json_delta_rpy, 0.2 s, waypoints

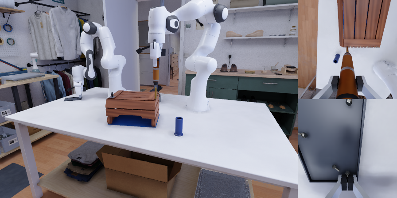R 155 -691 18, 0 0 -100, -81 -59 0, 2. L 451 173 368, 2 -3 -100, -97 -23 -1, 31. Camera 1372 523 468, -88 -38 -29, -39 92 -1

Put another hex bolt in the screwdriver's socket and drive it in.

{"right": {"position": {"x": 8.1, "y": 0.4, "z": 11.2}, "rotation": {"roll": -0.9, "pitch": -0.4, "yaw": -3.0}, "grip": 0.04}, "left": {"position": {"x": -0.3, "y": 1.0, "z": -4.1}, "rotation": {"roll": 0.1, "pitch": 0.0, "yaw": 0.1}, "grip": 0.00}}
